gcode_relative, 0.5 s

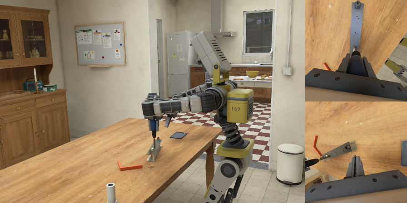R 502 -204 896, 13 47 -87, 15 -88 -45, 2. L 468 40 940, 1 -1 -100, -98 -17 -1, 36. Base. Camera -454 1612 1481, 50 -85 -19, -87 -50 -4

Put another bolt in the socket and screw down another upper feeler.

T1 G91 G1 X1.9 Y88.2 Z-11.4 A0.3 B-30.9 C33.2 S0.0
T2 G91 G1 X0.4 Y0.8 Z-1.9 A0.0 B0.0 C0.0 S26.5
